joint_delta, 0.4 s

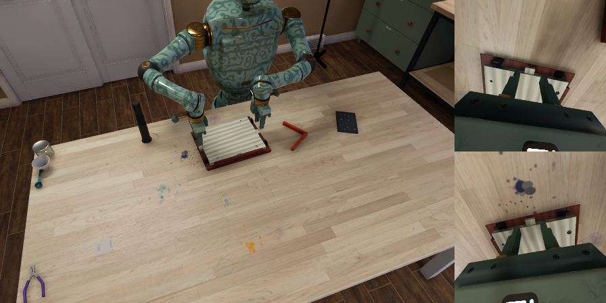R joints 89 63 -78 97 -132 109 87, 530 -370 75, 0 0 -100, -100 -4 0, 40. L joints 90 -4 -78 72 113 -119 25, 520 -76 75, 0 -1 -100, 100 3 0, 40. Torso joints 210. Base. Camera 1457 -537 1030, -64 20 -74, 32 95 -1

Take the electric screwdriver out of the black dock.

R533521483504492527420521 L500500500501500500501500
